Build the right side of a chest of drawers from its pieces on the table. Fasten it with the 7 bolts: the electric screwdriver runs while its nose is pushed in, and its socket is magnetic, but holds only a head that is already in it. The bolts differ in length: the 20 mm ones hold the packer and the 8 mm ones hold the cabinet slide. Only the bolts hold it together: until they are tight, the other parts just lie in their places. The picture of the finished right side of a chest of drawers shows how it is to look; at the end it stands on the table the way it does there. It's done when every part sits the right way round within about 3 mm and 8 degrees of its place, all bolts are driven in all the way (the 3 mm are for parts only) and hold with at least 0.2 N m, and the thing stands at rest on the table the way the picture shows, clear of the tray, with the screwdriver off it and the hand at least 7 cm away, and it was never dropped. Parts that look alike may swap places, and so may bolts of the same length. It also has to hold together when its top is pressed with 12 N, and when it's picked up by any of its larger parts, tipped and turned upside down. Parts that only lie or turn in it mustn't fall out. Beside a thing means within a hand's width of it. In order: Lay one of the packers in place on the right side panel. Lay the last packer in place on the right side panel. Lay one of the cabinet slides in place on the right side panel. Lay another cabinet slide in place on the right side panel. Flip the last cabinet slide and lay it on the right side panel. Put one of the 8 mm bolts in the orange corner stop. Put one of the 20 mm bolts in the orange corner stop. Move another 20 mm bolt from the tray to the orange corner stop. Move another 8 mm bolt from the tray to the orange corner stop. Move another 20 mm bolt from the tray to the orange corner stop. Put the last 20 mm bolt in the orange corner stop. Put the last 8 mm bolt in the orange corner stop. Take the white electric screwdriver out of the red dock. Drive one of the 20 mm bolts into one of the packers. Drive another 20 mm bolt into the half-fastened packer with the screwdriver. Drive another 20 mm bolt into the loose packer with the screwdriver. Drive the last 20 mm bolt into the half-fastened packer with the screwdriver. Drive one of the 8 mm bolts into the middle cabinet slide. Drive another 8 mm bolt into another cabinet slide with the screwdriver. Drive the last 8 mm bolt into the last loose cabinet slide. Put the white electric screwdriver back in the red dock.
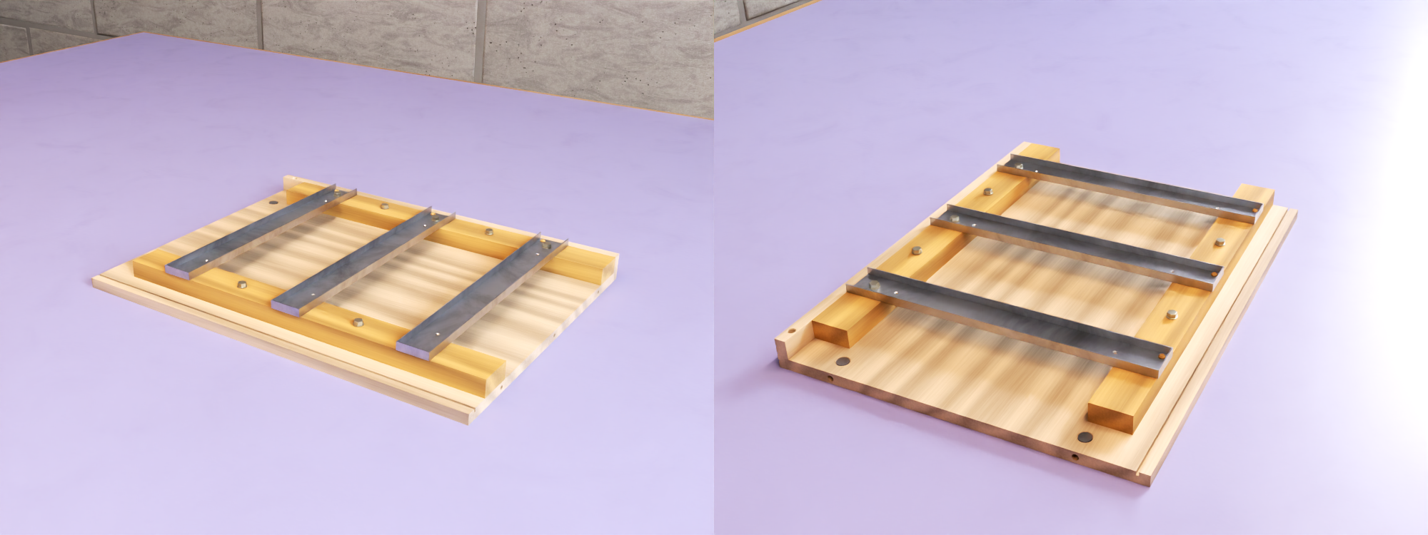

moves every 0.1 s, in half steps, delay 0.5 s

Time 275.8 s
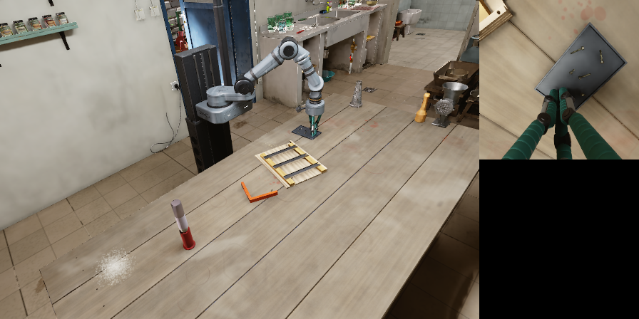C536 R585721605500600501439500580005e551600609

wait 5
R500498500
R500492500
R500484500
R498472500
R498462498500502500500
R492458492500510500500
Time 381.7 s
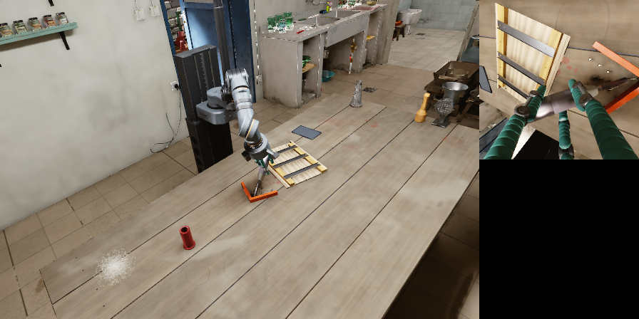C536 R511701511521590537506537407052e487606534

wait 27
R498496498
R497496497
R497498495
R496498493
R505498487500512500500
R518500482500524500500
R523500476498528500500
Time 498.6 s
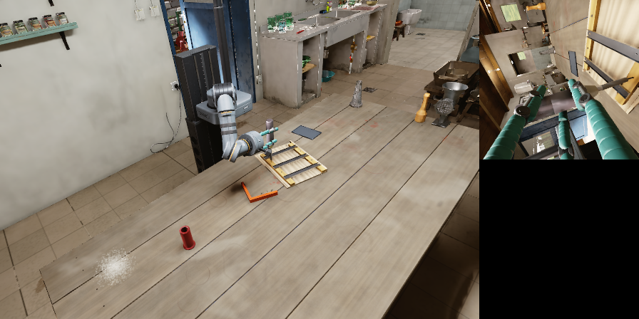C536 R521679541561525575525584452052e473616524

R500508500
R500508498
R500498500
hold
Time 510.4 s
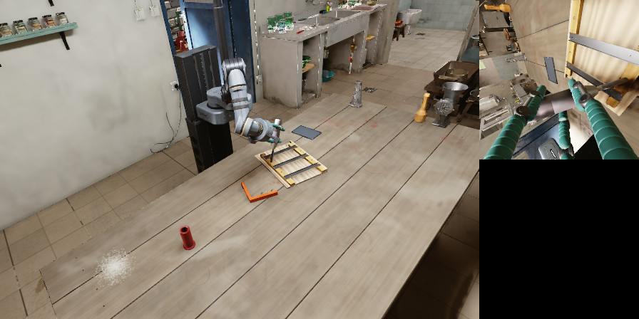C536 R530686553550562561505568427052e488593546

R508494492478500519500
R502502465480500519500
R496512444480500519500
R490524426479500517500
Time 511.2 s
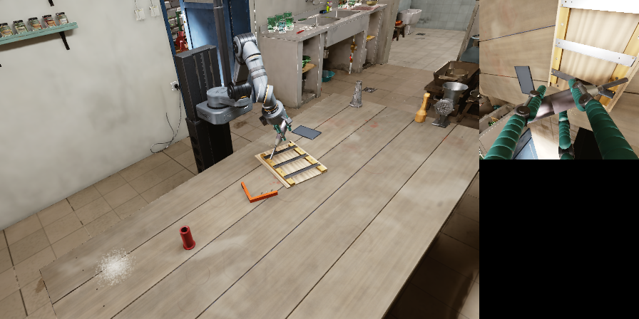C536 R537688555527590533489537408052e500582570

R482536420479500515500
R486538438484500512500
R490540457488502509500
R493538477
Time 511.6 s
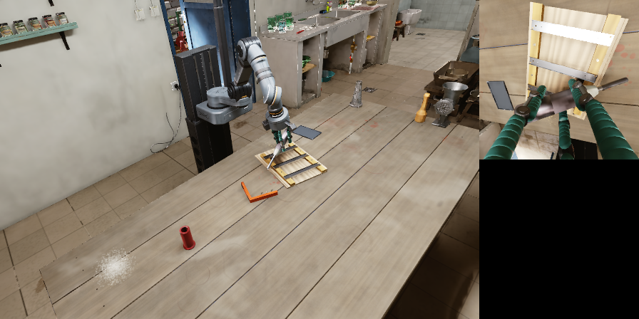C536 R534695537515597517484520403052e504586564

R496536491
R498528498498500500500
R498522500
R498512500
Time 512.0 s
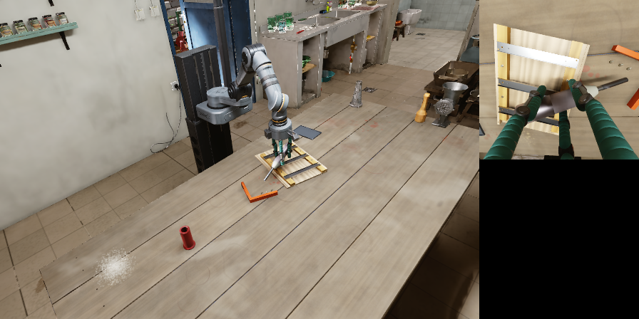C536 R531703521504600505482506402052e508593558

R498506500
R498502500
hold
R500498500
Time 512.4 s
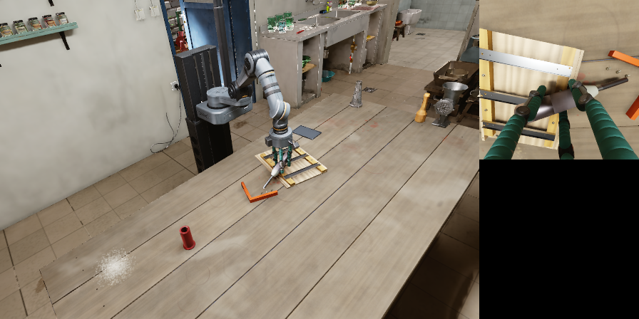C536 R530711519503600502481503402052e510596555

hold
hold
R500498500500500502500
hold
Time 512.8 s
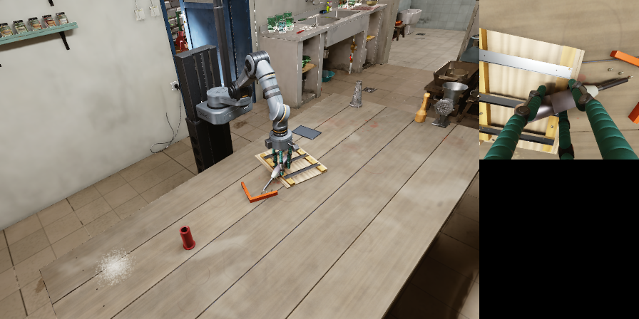C536 R530713519503600502482503402052e510597555

hold
hold
hold
hold
hold
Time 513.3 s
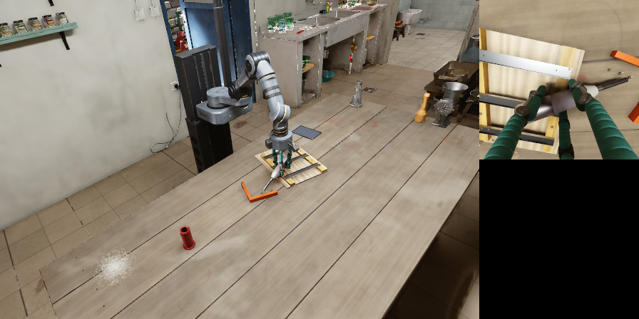C536 R530713519502600502482503402052e510597555

hold
R500500502
R500504502
R498506500
R498506500
R500506500
R502506502
hold
R500496500
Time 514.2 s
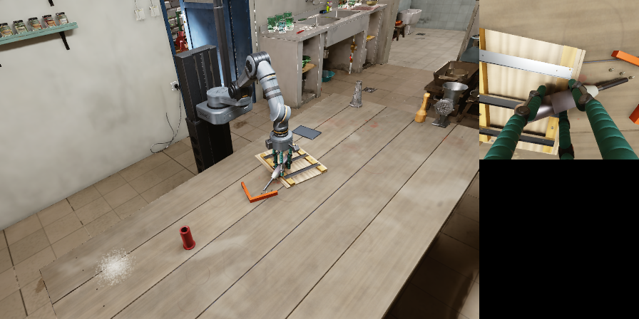C536 R530714519502600502482503402052e511598554

hold
hold
R500498500500500500500
hold
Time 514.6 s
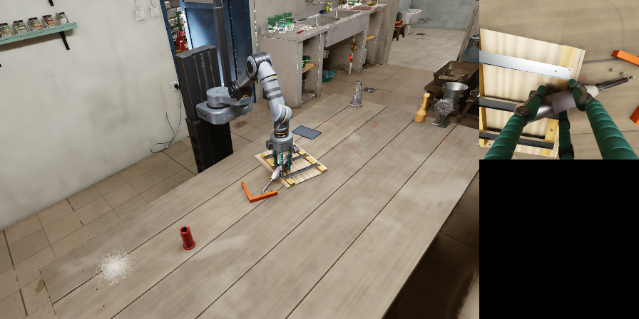C536 R530715519501600501481501402052e512598554

hold
hold
hold
hold
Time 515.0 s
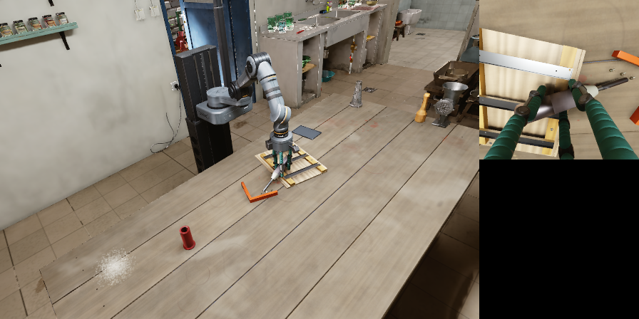C536 R530715519502600502482502402052e511598554

R500498500502500498500
hold
R500496498
R501494494500502500500
R500494490
R496494491500502502500
R492496492
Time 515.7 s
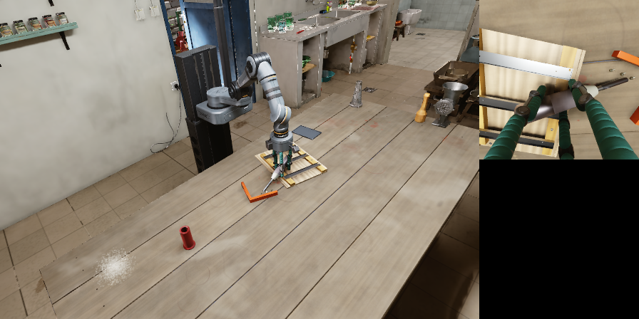C536 R530715519502600502481502402052e511598554

R488498490496500501500
R485500489496498501500
R485500489498496502500
R485500487
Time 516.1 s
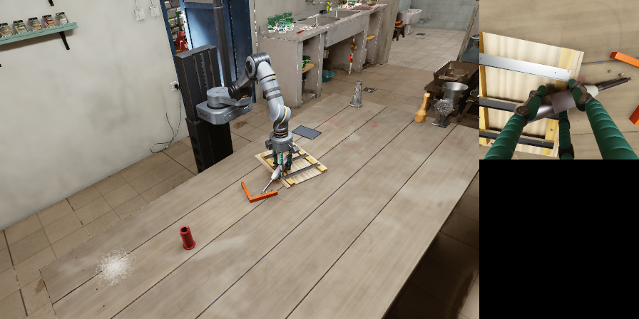C536 R530714517502600502480502402052e510598553

R482498485
R484496483
R487496480500502500500
R493498477500508500500
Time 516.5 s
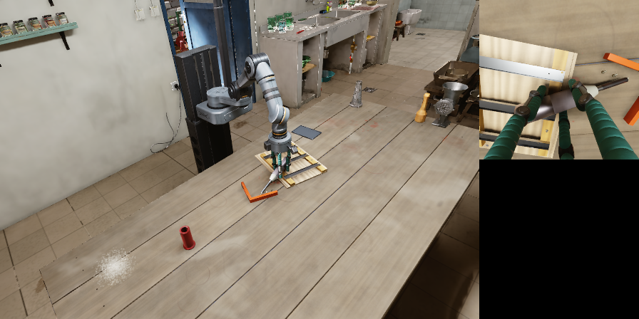C536 R527714515501600501481501402052e509599552

R504498470498518500500
R513496466498528500500
R516498464498530500500
R512498462498528500500
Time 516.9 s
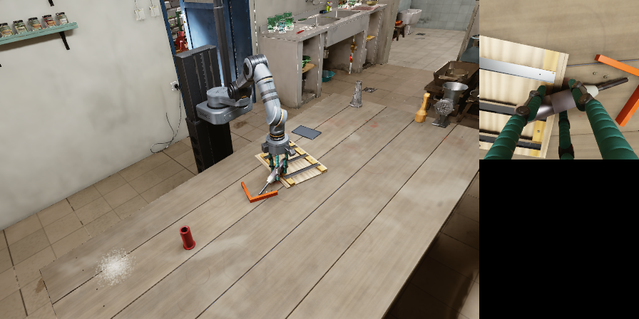C536 R524714512501600501482501402052e507599550

R503498469500522500500
R495498477498512498500
R493498487
R493496495
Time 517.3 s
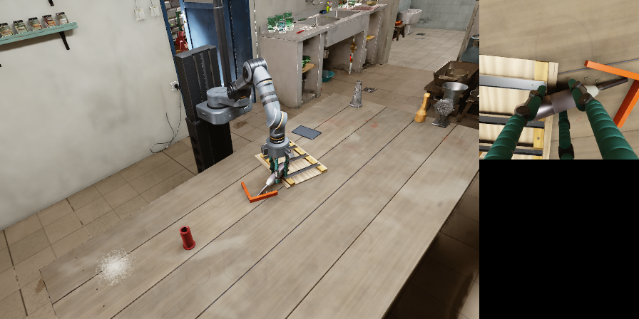C536 R525714505501600500466501406052e508604546

R496494499500494500500
R495490503502492498500
R494484512504486491500
R494478520506482488500
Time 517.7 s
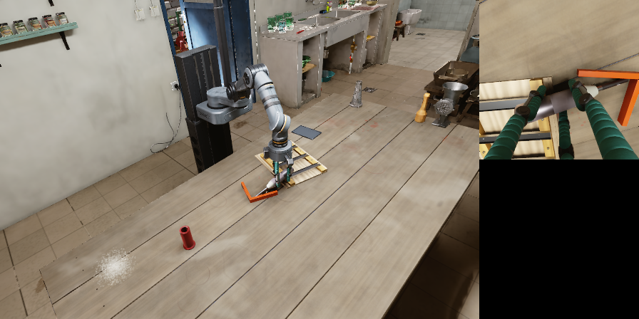C536 R525715499501600501452501412052e507606544

R494480518506484490500
R496488511506488492500
R499494506
hold
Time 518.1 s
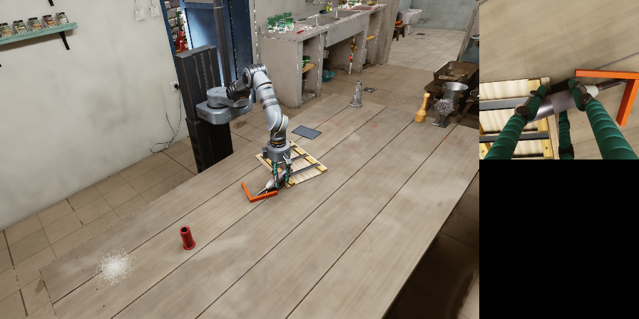C536 R524714500503600502455503411052e505604544

hold
hold
R498498500
hold
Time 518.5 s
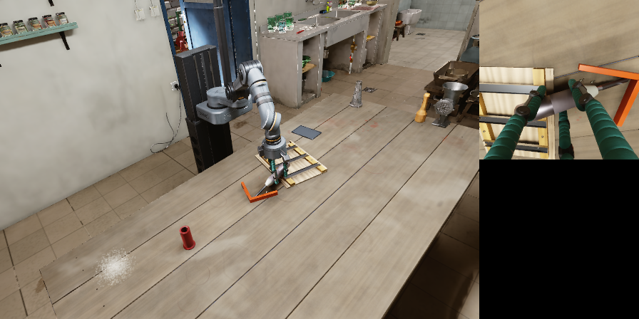C536 R523711503509599506464509407052e501602544

hold
R500496500500502502500
R500500500
R502506498
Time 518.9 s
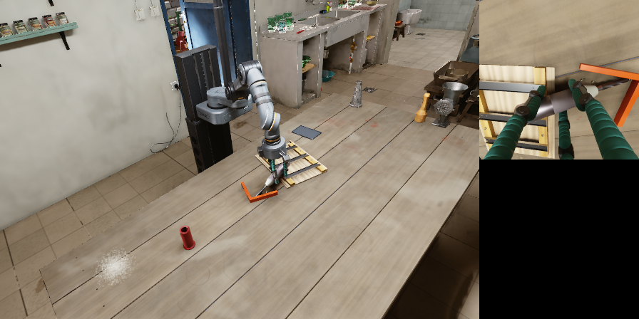C536 R523711503509599506465509407052e501602544

R501508494498502502500
R497504495
R497500497
R495498497500498498500
R493498495
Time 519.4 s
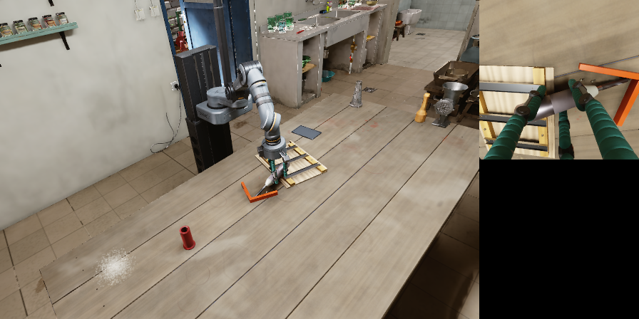C536 R523711503509599506464509407052e502603543

R493500495
R495502495
R492502492
R490504490
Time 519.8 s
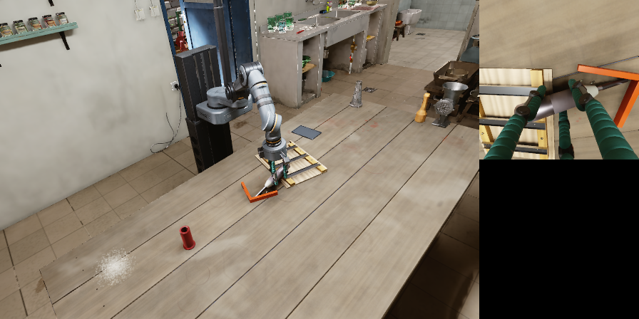C536 R523712502508600506462508408052e502604543

R490504490
R490502492
R492502490
R494502493
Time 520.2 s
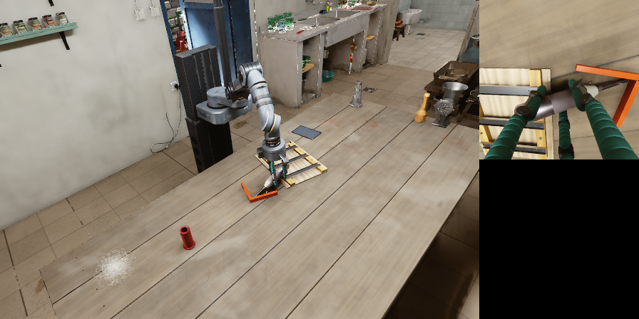C536 R522712502507600506462508408052e502604542

R498498498
R501496504
R504492507
R506488509
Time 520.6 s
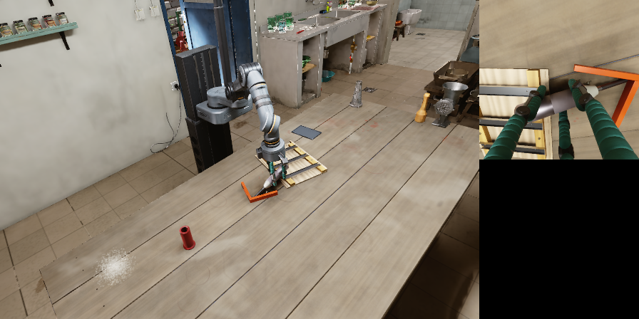C536 R521713501508600506462508408052e501604542

R513484513
R517482519
R516476525
R514474526
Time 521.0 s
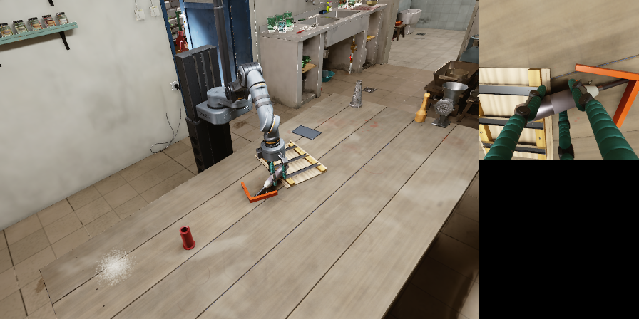C536 R522712502509599506463509408052e501603543

R513476524
R510484516
R506490507
hold
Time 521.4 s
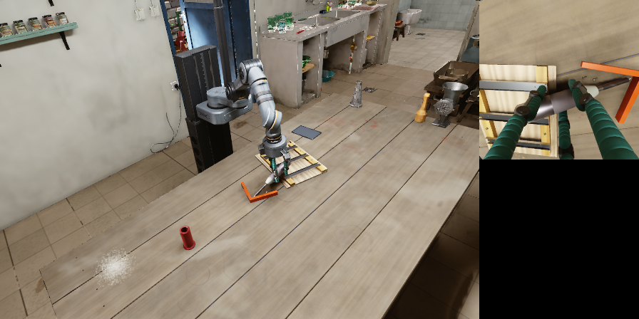C536 R525709506508600505463508407052e503600547

hold
hold
hold
hold
